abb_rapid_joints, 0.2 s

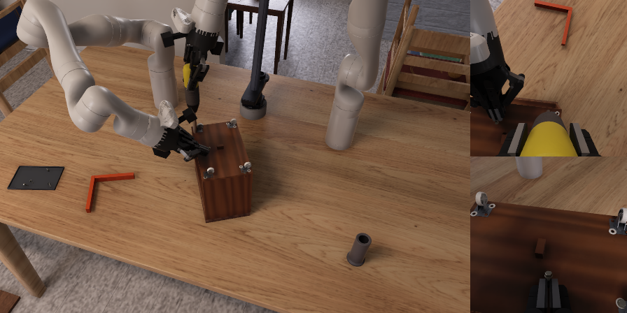R joints -17 63 -68 79 8 71 92, 447 -21 208, -48 57 -67, 77 64 0, 2. L joints 17 19 -51 82 20 68 164, 363 -72 371, 18 -25 -95, -80 -60 1, 37. Camera 1150 309 967, -67 -22 -71, -32 95 1
T_ROB_R: MoveAbsJ [-16.6,62.9,-68.3,79.0,8.3,71.1,91.9], vmax, fine, tool0;
T_ROB_R: g_MoveTo 2.0;
T_ROB_L: MoveAbsJ [17.1,19.5,-51.0,81.6,19.8,68.3,164.3], vmax, fine, tool0;
T_ROB_L: g_MoveTo 36.9;

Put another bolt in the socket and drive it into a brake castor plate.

T_ROB_R: MoveAbsJ [-16.6,62.9,-68.2,79.0,8.4,71.0,91.8], vmax, fine, tool0;
T_ROB_R: g_MoveTo 0.0;
T_ROB_L: MoveAbsJ [17.1,19.5,-51.1,80.8,19.7,69.3,164.6], vmax, fine, tool0;
T_ROB_L: g_MoveTo 25.4;
